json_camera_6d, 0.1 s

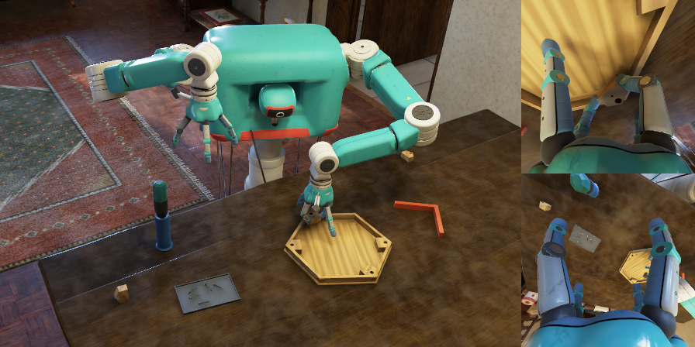R -135 -75 1378, -3 81 58, 99 -7 15, 126, tips 0 -73 123, 72 0 123, 0 72 123, -72 0 123. L 160 129 1652, -4 80 60, -83 30 -47, 34, tips 0 23 123, 81 0 120, 0 -24 123, -75 0 122. Base. Camera 1104, 4 -81 -58
{"right": {"position": [-0.135, -0.075, 1.378], "rotation": [-0.164, -0.578, 0.799, 0.986, -0.067, 0.153], "gripper": 0.126, "thumb": [0.000, -0.073, 0.123], "index": [0.072, 0.000, 0.123], "middle": [0.000, 0.072, 0.123], "ring": [-0.072, 0.000, 0.123]}, "left": {"position": [0.160, 0.129, 1.652], "rotation": [0.560, 0.514, -0.650, -0.828, 0.305, -0.472], "gripper": 0.034, "thumb": [0.000, 0.023, 0.123], "index": [0.081, 0.000, 0.120], "middle": [0.000, -0.024, 0.123], "ring": [-0.075, 0.000, 0.122]}, "base": [0.000, 0.000, 0.000]}

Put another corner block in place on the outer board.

{"right": {"position": [-0.135, -0.075, 1.378], "rotation": [-0.164, -0.579, 0.799, 0.986, -0.067, 0.153], "gripper": 0.126, "thumb": [0.000, -0.073, 0.123], "index": [0.072, 0.000, 0.123], "middle": [0.000, 0.072, 0.123], "ring": [-0.072, 0.000, 0.123]}, "left": {"position": [0.158, 0.135, 1.658], "rotation": [0.555, 0.521, -0.649, -0.831, 0.301, -0.469], "gripper": 0.020, "thumb": [0.000, 0.006, 0.114], "index": [0.085, 0.000, 0.117], "middle": [0.000, 0.000, 0.110], "ring": [-0.075, 0.000, 0.121]}, "base": [0.000, 0.000, 0.000]}
